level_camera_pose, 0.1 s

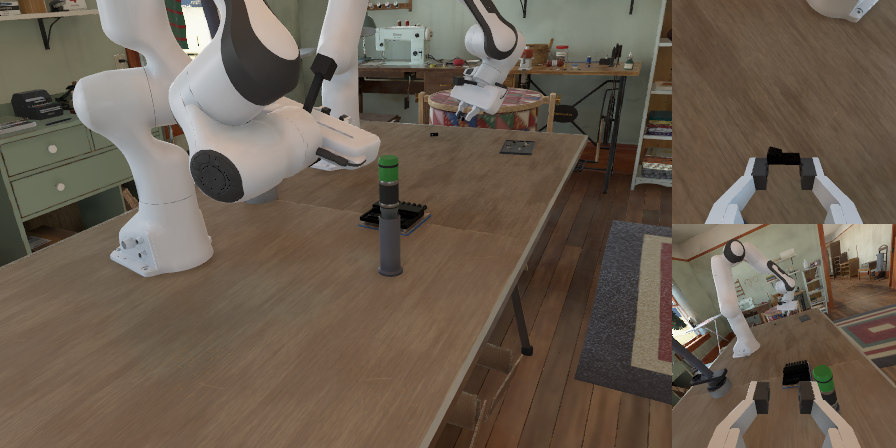R -14 176 832, 48 -3 88, 84 31 -45, 24. L 380 368 1673, -59 79 -19, -41 -8 91, 27. Camera 1251, -2 39 92, 100 6 0
R496544458548497588584531455024 L595592668441579481459492591027

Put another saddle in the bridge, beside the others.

R504543469544507590581540457019 L593589656430567476456486589017
